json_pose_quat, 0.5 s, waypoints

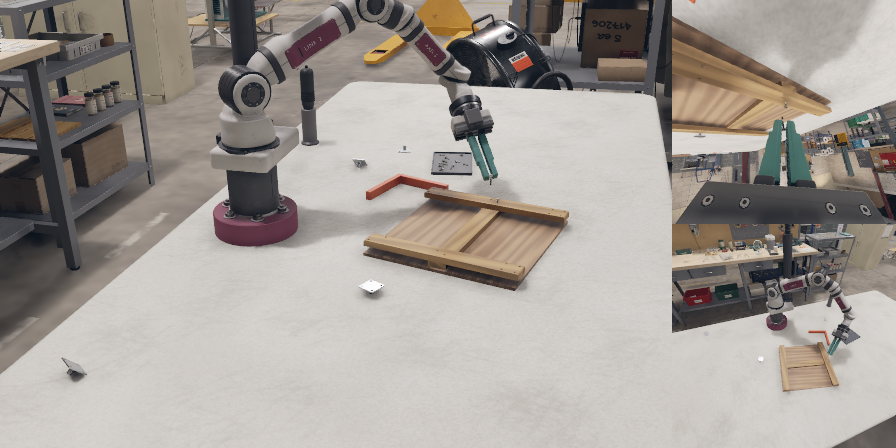R 440 199 845, 43 -63 -65, 89 43 17, 6. Camera 624 -1317 1419, -30 86 -41, 95 31 -4
{"arm": {"position": [0.440, 0.199, 0.845], "rotation": [0.389, 0.514, 0.749, -0.151], "gripper": 0.006}}

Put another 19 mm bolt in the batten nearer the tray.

{"arm": {"position": [0.442, 0.199, 0.836], "rotation": [0.380, 0.509, 0.755, -0.163], "gripper": 0.000}}
